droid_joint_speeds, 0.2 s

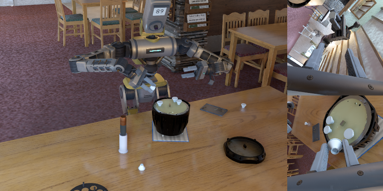R joints 79 66 -71 116 116 -55 11, 429 -127 253, 19 76 -62, 60 -59 -54, 31. L joints 47 55 -41 113 140 -51 57, 400 72 307, -1 -100 -7, 48 -7 87, 46. Torso joints 356. Base. Camera 1954 -676 991, -85 28 -44, 30 95 2

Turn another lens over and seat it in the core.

[-0.49, -0.21, 0.38, 0.11, 0.62, 0.71, -0.86, 1.00, -0.11, -0.16, 0.01, 0.07, 0.05, 0.26, -0.03, 0.59, 0.000, 0.000, 0.000, 0.00]
